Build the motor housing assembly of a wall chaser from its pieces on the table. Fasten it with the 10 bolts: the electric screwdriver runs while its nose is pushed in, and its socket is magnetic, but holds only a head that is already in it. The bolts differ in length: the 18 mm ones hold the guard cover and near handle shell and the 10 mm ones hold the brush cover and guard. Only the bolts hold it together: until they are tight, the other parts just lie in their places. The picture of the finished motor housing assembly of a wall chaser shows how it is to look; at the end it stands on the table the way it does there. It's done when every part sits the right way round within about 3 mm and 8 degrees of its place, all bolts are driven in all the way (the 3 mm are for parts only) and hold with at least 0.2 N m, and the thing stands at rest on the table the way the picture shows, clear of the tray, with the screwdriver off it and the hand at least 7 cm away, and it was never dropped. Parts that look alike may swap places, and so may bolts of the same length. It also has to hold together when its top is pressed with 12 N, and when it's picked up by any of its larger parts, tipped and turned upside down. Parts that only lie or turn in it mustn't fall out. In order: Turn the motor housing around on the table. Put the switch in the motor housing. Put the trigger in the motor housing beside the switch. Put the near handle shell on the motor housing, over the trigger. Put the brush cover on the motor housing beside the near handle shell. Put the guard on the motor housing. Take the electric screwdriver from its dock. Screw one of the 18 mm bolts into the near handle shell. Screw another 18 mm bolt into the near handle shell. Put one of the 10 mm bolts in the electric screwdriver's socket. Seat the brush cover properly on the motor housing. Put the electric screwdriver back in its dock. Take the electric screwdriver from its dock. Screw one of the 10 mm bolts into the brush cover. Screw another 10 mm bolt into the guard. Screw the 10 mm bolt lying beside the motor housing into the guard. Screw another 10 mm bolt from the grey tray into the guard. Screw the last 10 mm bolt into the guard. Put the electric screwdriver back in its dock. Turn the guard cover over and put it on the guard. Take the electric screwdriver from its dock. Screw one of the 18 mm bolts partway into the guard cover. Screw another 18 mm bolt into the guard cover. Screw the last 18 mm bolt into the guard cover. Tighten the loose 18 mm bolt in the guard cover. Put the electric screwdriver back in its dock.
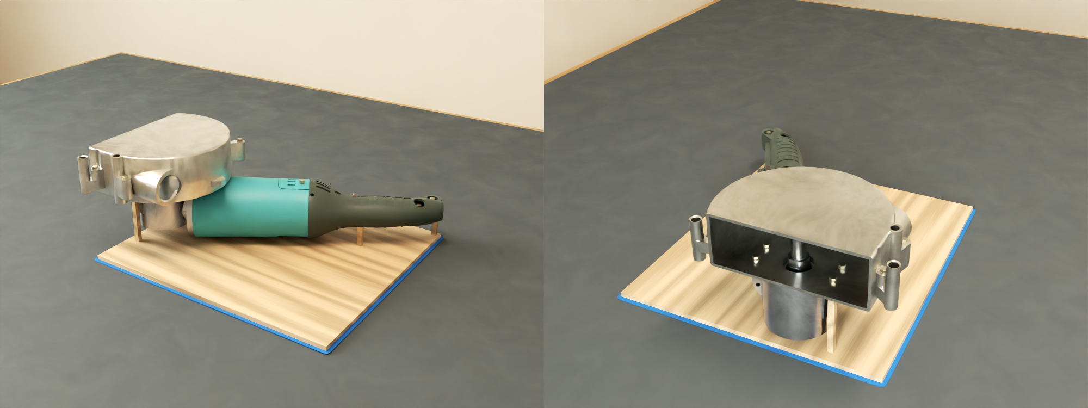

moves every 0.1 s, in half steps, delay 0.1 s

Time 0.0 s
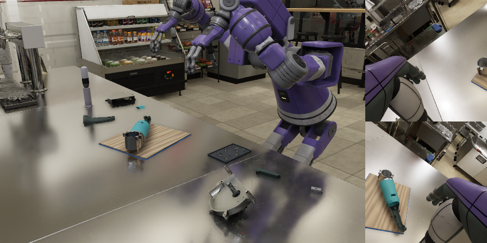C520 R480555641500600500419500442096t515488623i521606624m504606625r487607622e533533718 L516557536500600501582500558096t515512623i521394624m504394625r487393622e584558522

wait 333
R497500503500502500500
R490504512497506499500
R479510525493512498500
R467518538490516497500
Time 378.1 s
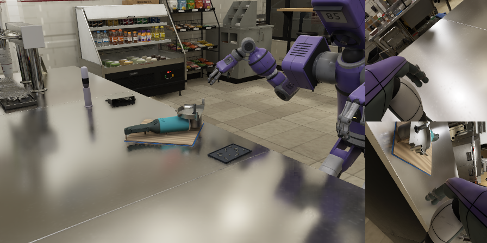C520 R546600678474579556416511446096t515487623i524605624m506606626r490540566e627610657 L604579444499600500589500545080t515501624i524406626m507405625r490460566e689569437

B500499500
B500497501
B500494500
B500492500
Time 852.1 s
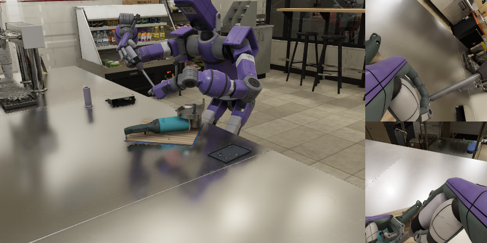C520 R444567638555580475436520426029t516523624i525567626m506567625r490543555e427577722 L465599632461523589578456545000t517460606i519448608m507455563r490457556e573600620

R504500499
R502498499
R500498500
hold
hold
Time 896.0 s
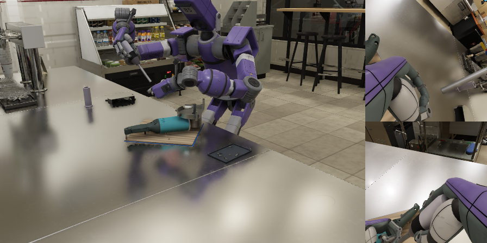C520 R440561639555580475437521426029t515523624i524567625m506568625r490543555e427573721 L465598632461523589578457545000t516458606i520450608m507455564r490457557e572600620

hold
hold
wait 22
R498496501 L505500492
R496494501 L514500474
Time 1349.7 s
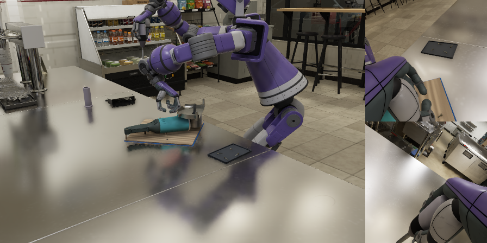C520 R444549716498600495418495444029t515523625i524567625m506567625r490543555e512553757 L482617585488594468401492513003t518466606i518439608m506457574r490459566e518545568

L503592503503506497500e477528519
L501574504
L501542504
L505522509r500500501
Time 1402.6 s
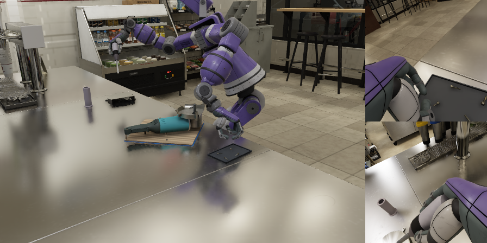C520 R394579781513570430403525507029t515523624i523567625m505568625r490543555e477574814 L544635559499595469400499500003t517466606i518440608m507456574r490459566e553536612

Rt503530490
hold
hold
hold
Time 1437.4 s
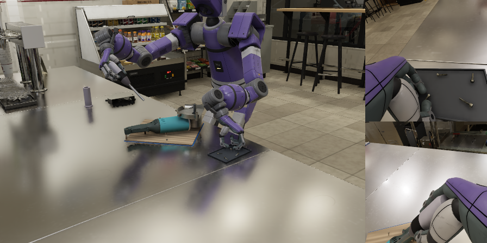C520 R430579615567570477446525420029t516523624i523567625m505567625r490543555e443574705 L545644556485595473406495533005t517467606i518439607m507456574r490459566e581605631

L500502500i500505500
Li500505500
hold
Lt500499500i500504500
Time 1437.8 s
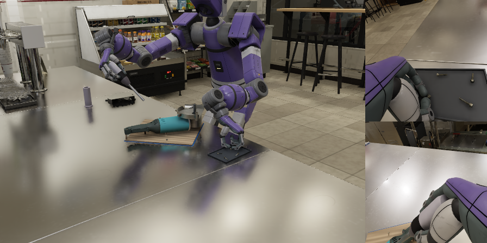C520 R430579615567570477446525420029t515523624i523567625m505567625r490543555e443574705 L545644556485595473406495533000t517463606i519445607m507456574r490459566e581605631

Lt500498500i500504500
Rm501486495
Lt500496500
Lt500499499i500502499
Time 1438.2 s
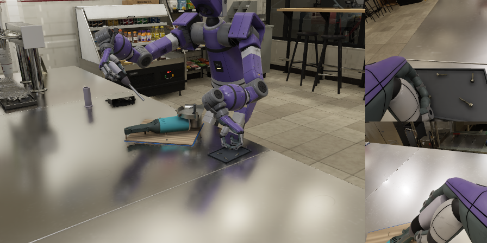C520 R430579615567570477446525420029t515523624i523567625m507568625r490543555e443574705 L545644556485595473406495533000t517461606i519448608m507456574r490459566e581605631

Lt501494496i501506496m500500498r500500498
Lt501490493i502510493m500500497r500500497
Lt502488493i503511493m500500497r500500497
Lm500500497r500500497
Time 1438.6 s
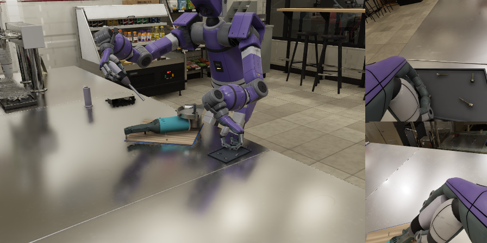C520 R430579615567570477446525420029t515523624i523567625m507568625r490543555e443574705 L545644556485595473406495533000t517460606i519448608m507456571r490459563e581605631

Lm500500497r500500497
Lm500500497r500500497
Lm500500497r500499497
Lm500500497r500499497e459530534
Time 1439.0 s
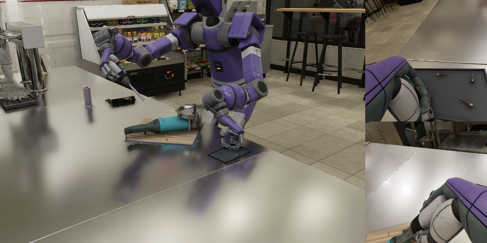C520 R430579615567570477446525420029t515523624i523567625m507568625r490543555e443574705 L545644556485595473406495533000t517460606i519448608m507456568r490459559e581605631

Lm500500497
Lm500500497r500499498
hold
Lm500499498r500499499
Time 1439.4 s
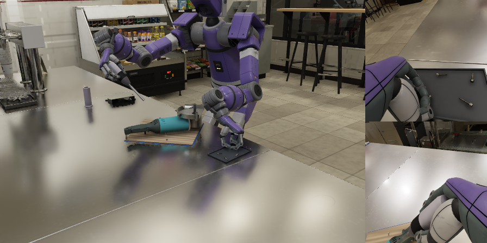C520 R430579615567570477446525420029t515523624i523567625m507568625r490543555e443574705 L545644556485595473406495534000t518460606i519448608m507456564r490458556e576608635

L501502502i503511492
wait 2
L500502500
Rm499486494
hold
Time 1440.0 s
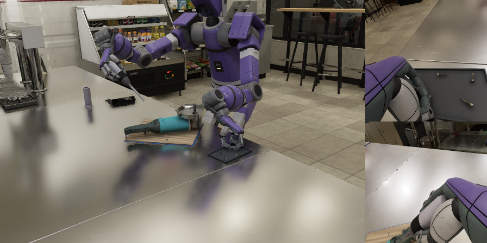C520 R430579615567570477446525420029t515523624i523567625m507568625r490543555e443574705 L545644556485595473406495534000t518460606i519448608m507455563r490457556e576608635

hold
hold
hold
Li503512492
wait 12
Lt501489494
hold
hold
hold
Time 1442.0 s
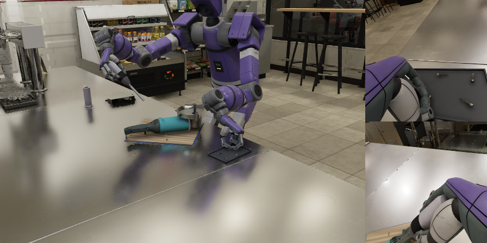C520 R430579615567570477446525420029t515523624i523567625m506568625r490543555e443574705 L545644556485595473406495533000t517461606i519448608m507455563r490457556e576608635

hold
hold
hold
Li503512491
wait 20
Lt501490495
hold
hold
hold
hold
hold
hold
hold
hold
hold
hold
hold
hold
hold
hold
hold
L500498500i503512490
R498496505500502500500 L501488502
R498494511502504499500 L501470502
R495494515501504497500 L500444500
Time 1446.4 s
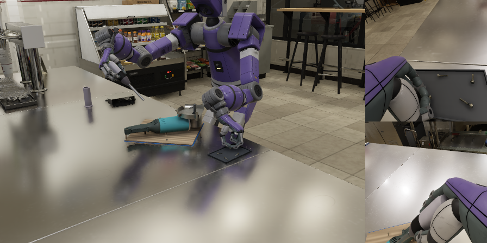C520 R430579616567570476445525420029t515523624i523567625m506568625r490543555e443574705 L545643557485595473406495533000t518461606i519448608m507455563r490457556e576608635

R495494515501506497500 L500424500
R494492517503506497500 L499410498
R493490522503508497500 L498402501
R492490524503508497500 L492394503499502503500e431492504
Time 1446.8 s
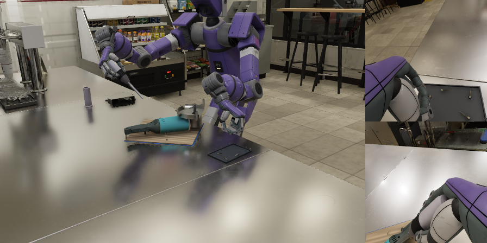C520 R429577619568569474442528423029t515523624i523567625m506568625r490543555e442575707 L545626556485595473406495534000t518461606i519448608m507455563r490457556e576605632

R491492527502508495500 L483398513499508504500e391504529
R485490529502510495500 L464424535499518504500e406508539
R486488531503512497500 L445444548495530508500e434512541
R488484530503510497500i498485495 L431468557494538513500
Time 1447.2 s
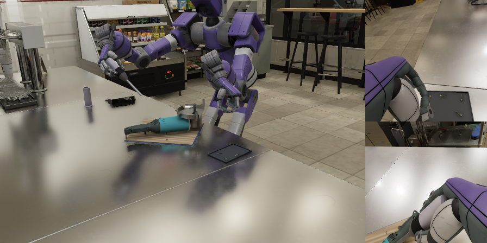C520 R426576625568568470438531428029t515523624i523567625m506568625r490543555e440576712 L538606561478594473410491543000t518461606i519448608m507455563r490457556e559605635

R488486532504510494500 L423490562494540513500
R488488532504512494500 L417500564492542514500i503513490
R488490532504512494500 L415502563493542515500
R490490531505510496500 L416502561494542517500
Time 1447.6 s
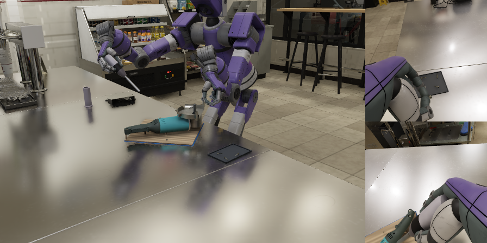C520 R423573633567566466432536436029t515523624i523567625m506568625r490543555e438577717 L518603577458588479432486572000t518461606i519448608m507455563r490457556e552611648

R490490531503510497500 L420502559494542517500e502520535
R491490533502510495500 L420504561493544515500e527518516
R491490533504510494500 L423504562495544515500e544514497
R489488534505510496500 L423502562495544517500e547508483
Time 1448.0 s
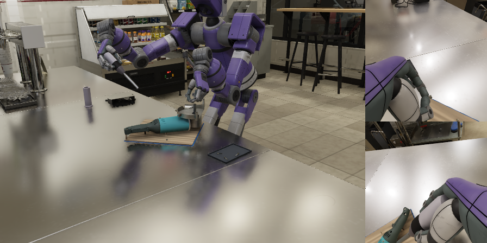C520 R421571639567565463429539442029t515523624i523567625m506568625r490543555e437578721 L502603589445583488457484589000t518461606i519448608m507455563r490457556e554614653

R490488531503510497500 L420500561494542517500e546502475
R489490529502510495500e492496524 L419498564494542517500e541494468
R493492526502510495500 L419498564495544515500e537488461
R495494521503508497500e491494527 L420500559495544515500e527484463
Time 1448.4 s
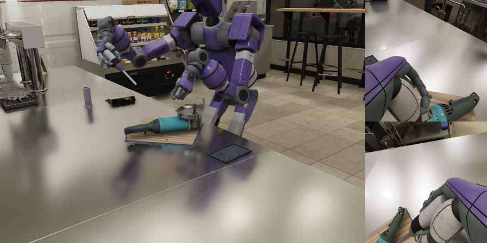C520 R419569646566563459426544449029t515523624i523567625m506568625r490543555e435578727 L481603605434575506493486599000t518461606i519448608m507455563r490457556e565614646

R498498513503506497500 L418500556495544517500
R504504505501504497500 L421500557495542517500e491498499
R508508499 L420500559494542517500e490494495
R508506497 L419498557494542517500e491484480
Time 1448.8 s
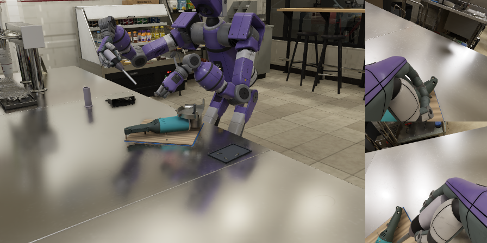C520 R420570647565563457425545452029t515523624i523567625m506568625r490543555e434578730 L463603619431568525526491596000t518461606i519449608m507455563r490457556e564612644

R505504496 L425498551495540515500
R503502497 L442498540496532512500
R501500497 L458498530497522510500
R502500499 L483498513498510505500
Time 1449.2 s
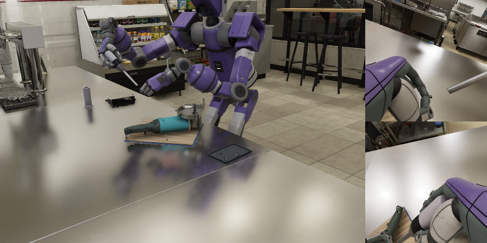C520 R420571647565563457425545452029t515523624i523567625m506568625r490543555e435579730 L451602629433563539548497588000t518461606i519449608m507455563r490457556e560610642

R504500499
R504500499 L501500497
R502500499
R500500500
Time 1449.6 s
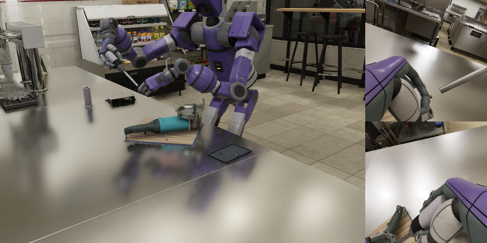C520 R421571646565563457425545452029t515523624i523567625m506568625r490543555e435579730 L450602629433563540550499586000t518461606i519449608m507455563r490457556e559610642

hold
hold
hold
hold
Lt501490496
hold
hold
hold
hold
hold
hold
hold
Li503513489
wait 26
Lt501491496
hold
hold
R502500499
R504504499
